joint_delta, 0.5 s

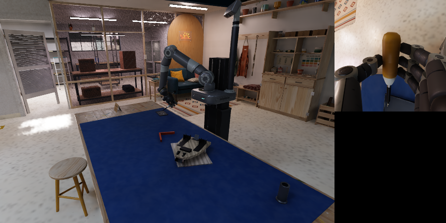R joints 51 50 -13 116 -79 46 -85, 92 -495 98, -64 -33 -69, 7 88 -48, 28, tips 0 -26 175, 30 26 177, 0 26 178, -30 26 178. Torso joints 813. Base. Camera 1134 1188 690, -47 -82 -33, -86 50 -2

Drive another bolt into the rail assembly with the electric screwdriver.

R499516508477512509490485t500522492i500488497m500486495r500486495 B500500500
